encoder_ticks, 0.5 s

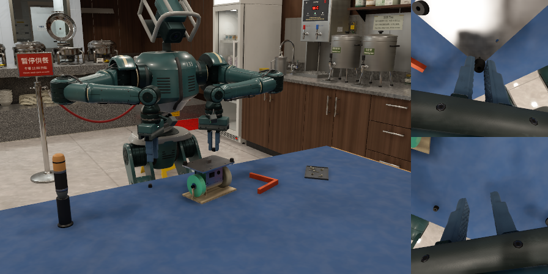R joints 87 56 -90 111 -92 88 9, 429 -245 181, 0 0 -100, 71 -71 0, 30. L joints 86 23 -95 112 -95 86 44, 366 35 156, 0 0 -100, -71 -70 0, 15. Torso joints 394. Base. Camera 1632 -723 590, -84 48 -26, 50 87 -1
3039,2690,1024,3306,996,3053,2153,30,3029,2312,973,3322,962,3023,2549,15,394,0,0,2048

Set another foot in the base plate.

3040,2690,1024,3306,996,3053,2153,30,3006,2312,954,3315,932,3002,2546,13,394,0,0,2048
